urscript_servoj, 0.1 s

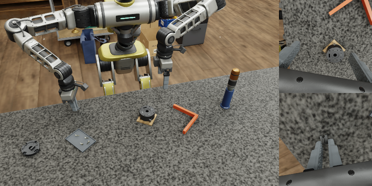R joints 97 77 -122 120 -99 63 149, 340 -317 41, 2 8 -100, 97 -26 0, 13. L joints 117 27 -117 106 -69 72 153, 408 93 188, -1 1 -100, 99 -12 -1, 104. Torso joints 370. Base. Camera 1242 -236 842, -74 20 -64, 25 97 1
servoj([1.6866, 1.3460, -2.1227, 2.0986, -1.7318, 1.1081, 2.5994]) # right
rq_move(224) # right
servoj([2.0462, 0.4770, -2.0337, 1.8522, -1.2080, 1.2593, 2.6678]) # left
rq_move(14) # left
set_torso([0.370])
set_base([0.000, 0.000, 0.0000])

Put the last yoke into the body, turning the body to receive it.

servoj([1.6864, 1.3464, -2.1227, 2.0976, -1.7303, 1.1068, 2.5973]) # right
rq_move(255) # right
servoj([1.9385, 0.3368, -2.0404, 1.7056, -1.2534, 1.2068, 2.6348]) # left
set_base([0.000, 0.000, -0.0003])
